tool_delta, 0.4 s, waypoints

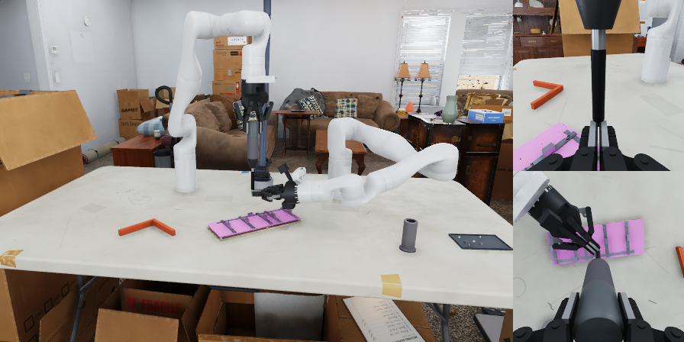R -11 197 1201, -1 100 0, -93 -1 -36, 37. L 9 422 1192, -91 16 38, 39 0 92, 2. Camera 542, 0 28 96, 100 0 0

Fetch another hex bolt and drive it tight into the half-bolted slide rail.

R500500499500500500463 L499500500500500500511
